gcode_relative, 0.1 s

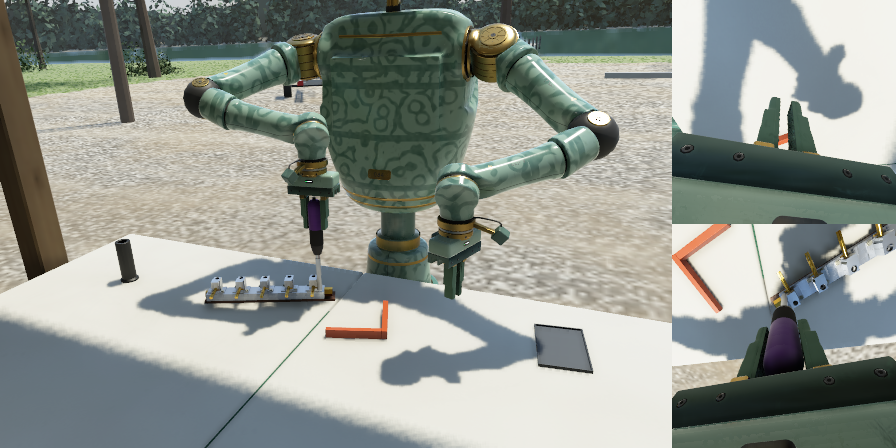R 317 -94 200, 2 1 -100, 9 -100 0, 33. L 401 248 132, 0 0 -100, 94 -35 0, 11. Base. Camera 1300 437 618, -84 -41 -35, -42 91 -4

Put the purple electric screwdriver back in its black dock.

T1 G91 G1 X-0.2 Y0.8 Z13.1 A0.0 B0.0 C0.0 S0.0
